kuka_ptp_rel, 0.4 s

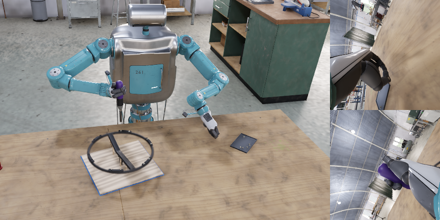R joints 60 62 -70 130 128 48 36, 536 -158 353, 45 79 42, 87 -50 1, 0, tips 66 95 78, 21 30 77, 5 28 64. L joints 65 34 -64 95 13 -92 53, 611 269 74, 3 40 -91, -97 -19 -12, 0, tips 18 -41 106, 19 -54 107, 7 -45 63. Torso joints 238. Base. Camera 1921 -369 1093, -82 23 -52, 24 97 5

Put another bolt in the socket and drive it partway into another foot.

R: PTP_REL {A1 0.09, A2 -0.28, A3 -0.05, A4 -0.10, A5 -0.09, A6 -0.18, A7 -0.15}
L: PTP_REL {A1 1.01, A2 0.31, A3 -5.00, A4 4.91, A5 -3.32, A6 4.53, A7 -8.87}
